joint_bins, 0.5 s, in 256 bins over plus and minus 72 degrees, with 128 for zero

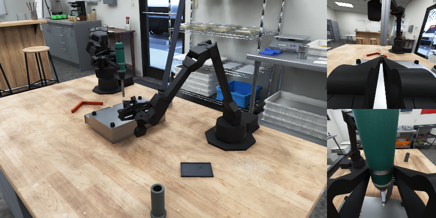R joints 52 25 65 64 46 109, 343 99 311, -8 94 -32, 100 8 0, 37. L joints 28 22 120 107 78 37, 344 101 152, -13 -99 1, -99 13 0, 2. Camera 943 953 587, -64 -65 -41, -71 71 -2

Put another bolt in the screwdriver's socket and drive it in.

128 128 128 128 128 128 104 128 128 127 128 128 128 0
